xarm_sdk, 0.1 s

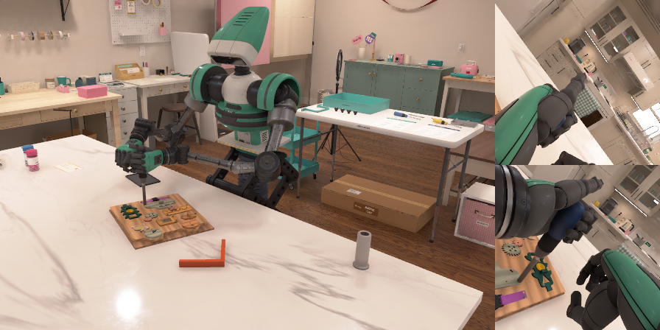R 569 -96 122, 31 16 -94, 84 41 35, 3, tips 18 34 106, 18 61 108, 6 44 74, -10 41 66, -21 39 59. L 610 -54 214, 67 -74 6, -74 -67 -1, 0, tips 65 -95 80, 22 -37 72, 5 -36 73, -11 -30 66, -28 -39 71. Base. Camera 1409 1269 713, -70 -63 -34, -68 74 2
right.set_servo_cartesian([568.6, -96.2, 121.8, 159.6, -0.2, 116.0])
right.set_gripper_position(31)
right.move_thumb(17.8, 33.9, 106.2)
right.move_index(18.0, 60.6, 108.0)
right.move_middle(6.2, 44.0, 73.7)
right.move_ring(-10.0, 40.6, 65.7)
right.move_little(-21.3, 39.0, 59.3)
left.set_servo_cartesian([610.0, -53.6, 214.2, -11.1, -86.7, 143.0])
left.set_gripper_position(0)
left.move_thumb(65.2, -94.9, 79.7)
left.move_index(22.0, -36.6, 72.3)
left.move_middle(5.0, -35.9, 72.9)
left.move_ring(-10.7, -29.5, 65.6)
left.move_little(-27.8, -38.9, 71.0)
base.move(0.0, 0.0, 0.0)

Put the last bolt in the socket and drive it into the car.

right.set_servo_cartesian([569.2, -96.3, 121.5, 159.7, -0.3, 116.0])
right.move_thumb(17.0, 33.9, 106.3)
right.move_index(17.9, 60.5, 107.9)
right.move_middle(6.1, 44.2, 73.1)
right.move_ring(-10.0, 40.6, 65.8)
right.move_little(-20.6, 39.3, 59.4)
left.set_servo_cartesian([611.0, -51.2, 218.9, -6.1, -86.3, 139.5])
left.move_thumb(64.8, -95.7, 79.8)
left.move_index(22.0, -37.9, 66.6)
left.move_middle(4.9, -37.1, 67.0)
left.move_ring(-10.9, -30.9, 61.2)
left.move_little(-28.0, -39.7, 68.2)
